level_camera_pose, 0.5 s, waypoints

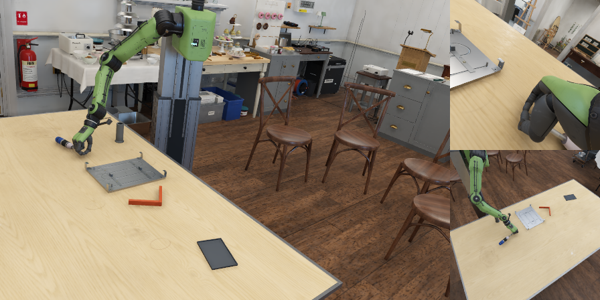R -545 888 1727, 7 99 -8, -51 -4 -86, 0, tips 18 38 107, 19 51 108, 7 45 64, -10 42 57. Base. Camera 1657, 6 40 91, 99 -15 0
R364722682507599492449496414000t500500500i500500500m500500500r500500500 B500500500

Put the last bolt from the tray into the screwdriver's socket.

R362722680507599491449496414000t499503499i501495497
